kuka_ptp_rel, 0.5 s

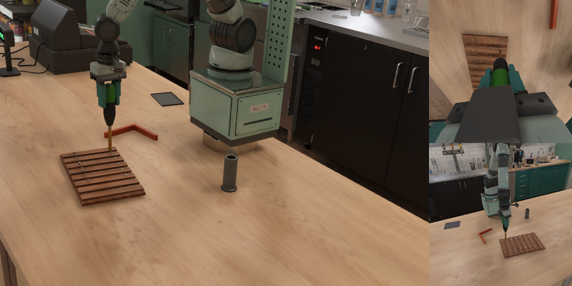R joints -10 32 -20 119 20 32 61, 414 -80 192, 0 0 -100, -100 -9 0, 36. Camera 1018 1282 736, -54 -73 -41, -82 57 6

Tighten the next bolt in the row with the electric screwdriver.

PTP_REL {A1 0.09, A2 0.70, A3 0.48, A4 0.22, A5 0.46, A6 -0.93, A7 -0.11}
GRIP(26.2)
